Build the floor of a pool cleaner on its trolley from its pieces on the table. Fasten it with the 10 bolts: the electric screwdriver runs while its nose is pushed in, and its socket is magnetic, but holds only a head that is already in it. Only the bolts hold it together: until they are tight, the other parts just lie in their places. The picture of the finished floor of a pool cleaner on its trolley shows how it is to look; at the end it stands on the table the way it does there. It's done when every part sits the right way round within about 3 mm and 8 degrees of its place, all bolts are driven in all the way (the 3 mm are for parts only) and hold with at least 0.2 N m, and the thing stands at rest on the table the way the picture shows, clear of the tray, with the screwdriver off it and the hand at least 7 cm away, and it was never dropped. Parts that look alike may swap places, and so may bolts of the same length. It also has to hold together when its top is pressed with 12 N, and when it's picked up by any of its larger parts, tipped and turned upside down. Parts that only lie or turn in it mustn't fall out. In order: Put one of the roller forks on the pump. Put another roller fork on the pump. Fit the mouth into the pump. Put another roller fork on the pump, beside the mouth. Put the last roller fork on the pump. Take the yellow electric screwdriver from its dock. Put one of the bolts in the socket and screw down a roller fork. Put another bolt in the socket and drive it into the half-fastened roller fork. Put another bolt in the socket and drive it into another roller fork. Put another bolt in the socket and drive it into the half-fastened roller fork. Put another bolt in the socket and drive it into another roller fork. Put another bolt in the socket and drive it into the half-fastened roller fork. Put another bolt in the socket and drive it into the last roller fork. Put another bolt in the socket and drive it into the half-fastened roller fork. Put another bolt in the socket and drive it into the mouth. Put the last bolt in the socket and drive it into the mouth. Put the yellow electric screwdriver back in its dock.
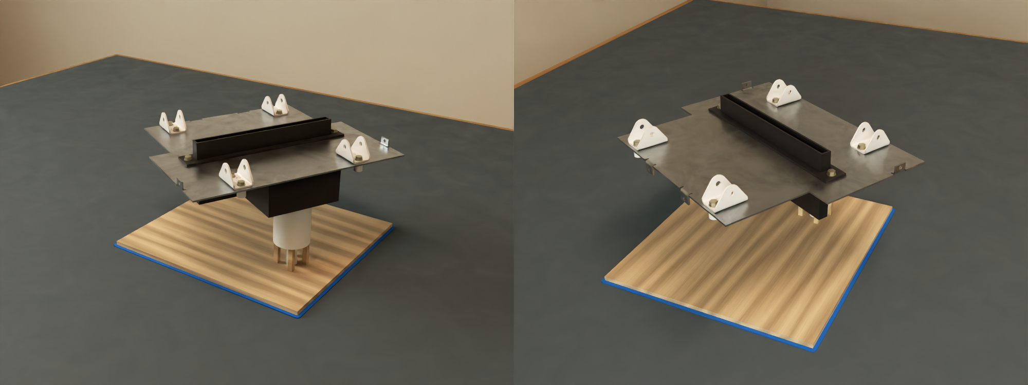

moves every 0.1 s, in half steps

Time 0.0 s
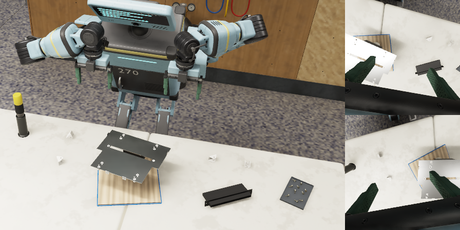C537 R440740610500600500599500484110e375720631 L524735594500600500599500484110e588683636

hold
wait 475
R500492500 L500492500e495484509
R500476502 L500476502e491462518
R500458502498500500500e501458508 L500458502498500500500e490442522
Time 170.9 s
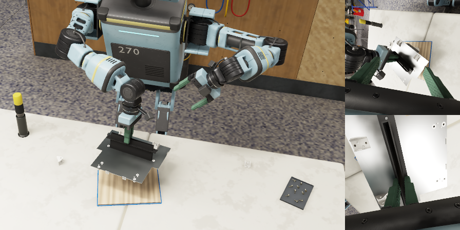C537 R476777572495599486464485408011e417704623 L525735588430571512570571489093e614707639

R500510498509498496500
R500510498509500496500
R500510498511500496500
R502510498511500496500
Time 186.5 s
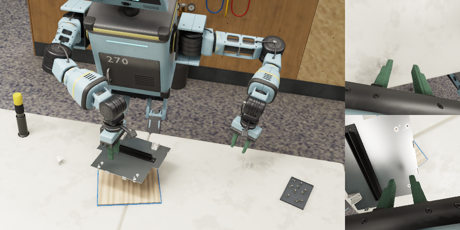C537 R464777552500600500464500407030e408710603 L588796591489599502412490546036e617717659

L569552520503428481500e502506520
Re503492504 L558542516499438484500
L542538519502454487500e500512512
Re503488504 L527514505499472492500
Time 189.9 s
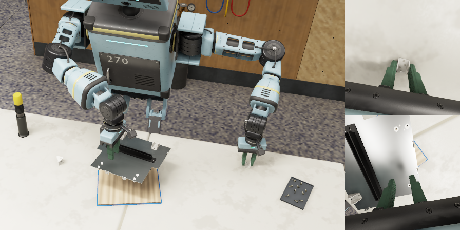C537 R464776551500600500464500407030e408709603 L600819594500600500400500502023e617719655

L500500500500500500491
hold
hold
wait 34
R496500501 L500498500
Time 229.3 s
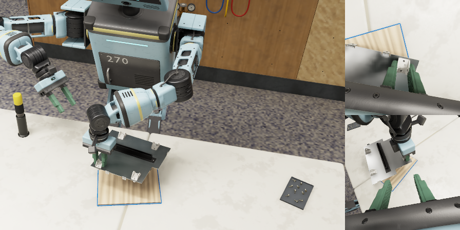C537 R421745577558571460443500418048e333710652 L452787550501600500407501536022e520717584

hold
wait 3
L502506500500500500500
hold
hold
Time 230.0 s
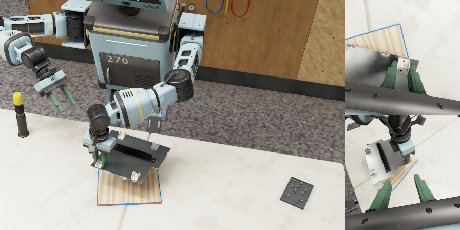C537 R421745577558571460443500418048e333710652 L452788550500600499407500536022e520718584

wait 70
L500506500500500500516
hold
hold
hold
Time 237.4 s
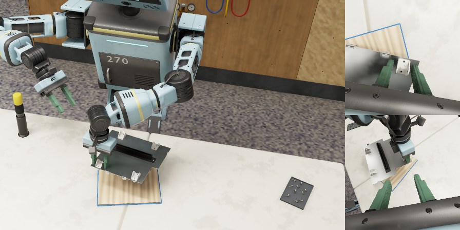C537 R421746577558571460443500418048e333710652 L452788550500600499407500536038e520718584

R496500503500500502500 L500496500
R488504510501498504500 L500490500
R471508521502496510500 L500480500
R451514535505492517500 L498470500e500476500
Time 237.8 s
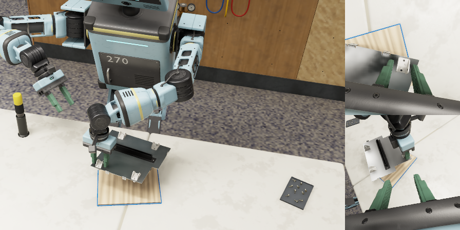C537 R418746579556573462445499417048e332710655 L452786550500600499407500536038e520717584

R435516548506490523500 L498462500
R421518559509488529500 L500462502
R414518562510486531500 L502468502
R413518560509486529500 L500478500
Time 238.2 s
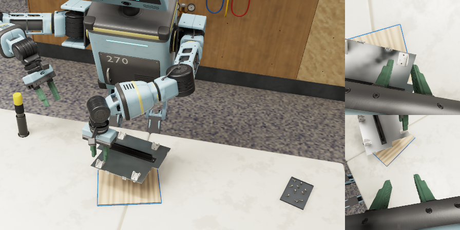C537 R401750591543585470453493412048e328710666 L452778550500600499407500536038e521711584

R416520562511486528506 L500490500
R416518562513486528500 L500496500
R416518562513484528500
R418518563513484528500
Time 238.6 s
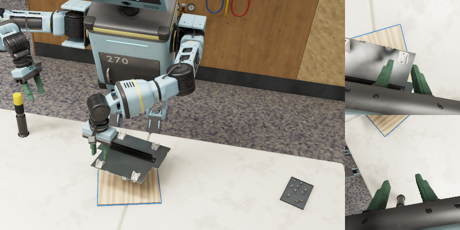C537 R383754605528594482465492407054e326712679 L452777550500600499407500536038e521711584

R416520564513484528500
R414524564515484528500
R419528559515484528500
R434532550514486524500
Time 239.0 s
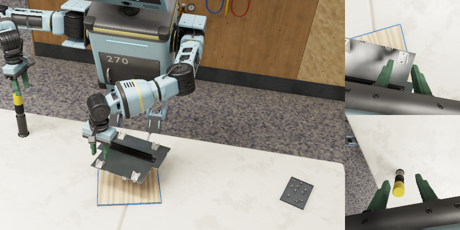C537 R367758617512599492476495403054e326714690 L452777550500600499407500536038e521711584

R452532537511488518500
R472524523508492511500
R486512513505496507500
R495506505
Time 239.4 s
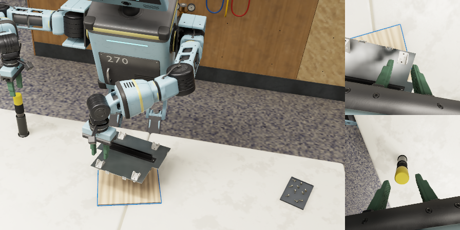C537 R358764625500600500484500401054e326715694 L452777550500600499407500536038e521711584

hold
R500500500
hold
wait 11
R500506500
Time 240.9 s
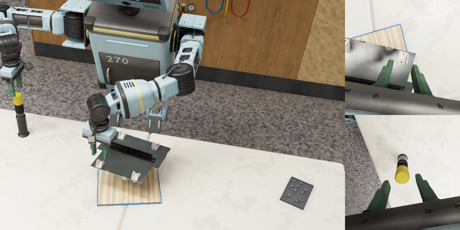C537 R358764625500600501484501401054e326715694 L452777550500600499407500536038e521711584

R500516498
R500534498
R500552498
R500566498
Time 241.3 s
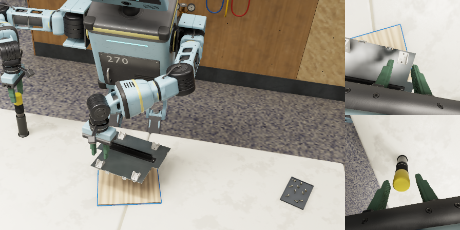C537 R358773624500600501484501401054e326715694 L452777550500600499407500536038e521711584

R498574498
R498566500
R500548502498500500496
R500528502
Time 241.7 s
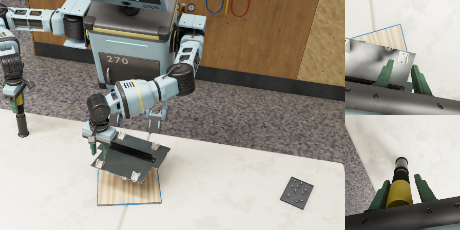C537 R358785624500600500484500401050e326717693 L452777550500600499407500536038e521711584

R500512502
R500504500
hold
R500500500
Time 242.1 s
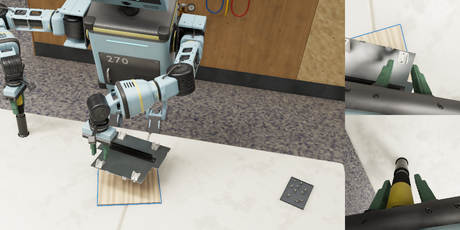C537 R358787624500600500484500401050e326717693 L452777550500600499407500536038e521711584

R500500500500500500481
hold
hold
hold
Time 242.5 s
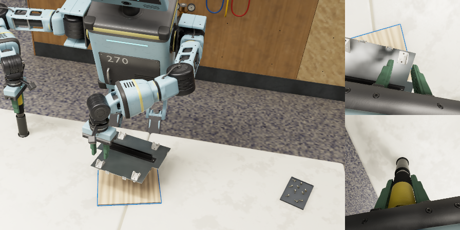C537 R358787625500600501484501401035e326717693 L452777550500600499407500536038e521711584

R499500496500500500490
R499500496500500500490
R499500496498500500490
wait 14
R499498496 L500498500
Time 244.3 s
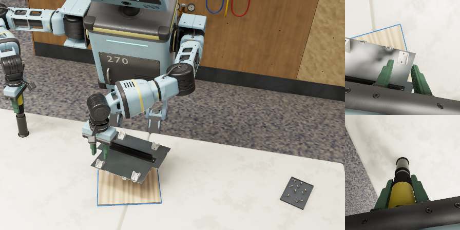C537 R358787625500600501484501401035e326717693 L452777550500600499407500536038e521711584

R500492498 L500494500
R500482498 L500488498
R500464498 L500484498
R500448502 L500482500
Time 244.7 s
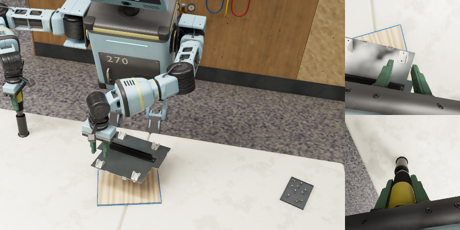C537 R358781624500600500484500401035e326717694 L452774550500600499407500536038e521710584

R500432502 L500484500
R500420502 L502488500
R500414502
R500412500
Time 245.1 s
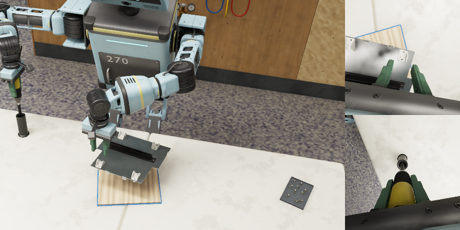C537 R358764625500600500484500401035e326715695 L452772550500600499407500536038e521708584

R500416500
R502426500
R502448500
R500472498
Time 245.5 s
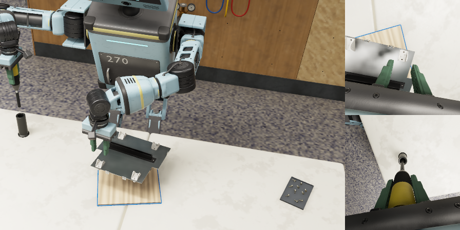C537 R358751625500600500484500401035e326713693 L452772550500600499407500536038e521708584

R500492498
R500504498
hold
hold
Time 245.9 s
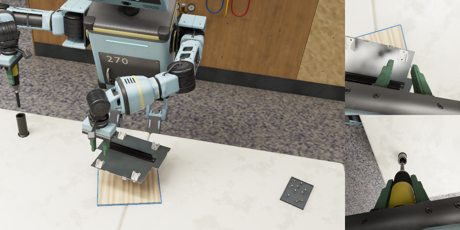C537 R358751625500600500484500401035e326713692 L452772550500600499407500536038e521708584

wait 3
B500501500
B500504500
B500507500
B500511500
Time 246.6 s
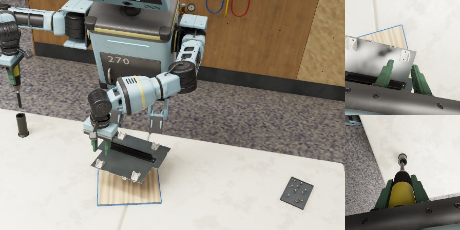C537 R360751624500600500484500401035e328713692 L454772550500600499407500536038e523708584

B500515500
B500519500
B500522500
B500525500
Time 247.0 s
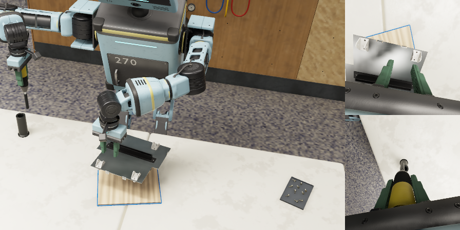C537 R368751623500600500484500401035e335713691 L463772548500600499407500536038e531708582

B500528500
B500530500
B500533500
B499535500
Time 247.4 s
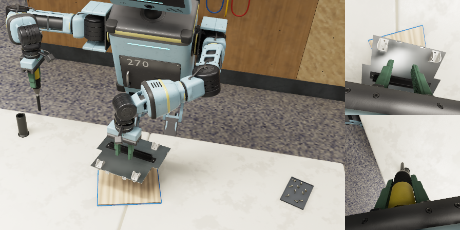C537 R382751621500600500484500401035e348713689 L476772546500600499407500536038e543708580

B499536500
B500537501
B500538501
B500538500
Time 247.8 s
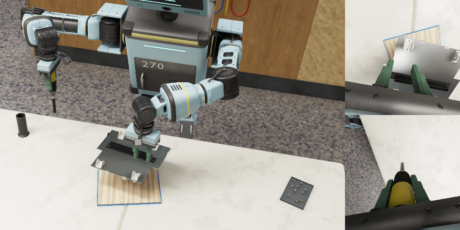C537 R398751618500600500484500401035e364713686 L493772544500600499407500536038e560708578

B500538500
B500538500
B500537500
B500536500
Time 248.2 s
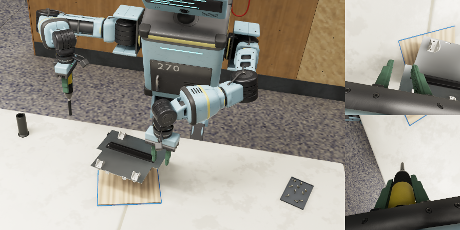C537 R415751616500600500484500401035e381713684 L509772541500600499407500536038e576708575

B500534500
B500532500
B500530500
B500528500
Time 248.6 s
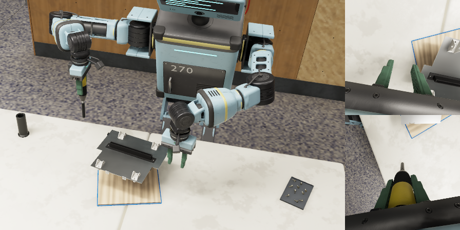C537 R428751614500600500484500401035e395713681 L523772539500600499407500536038e590708573

B500525500
B500521500
B500518500
B500515500
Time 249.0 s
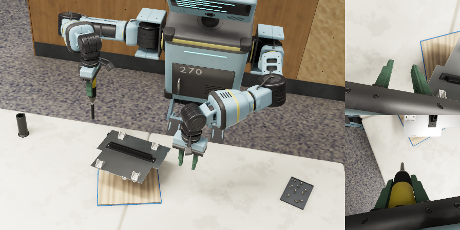C537 R436751612500600500484500401035e404713680 L531772537500600499407500536038e600708571

B500511500
B500507500
hold
hold
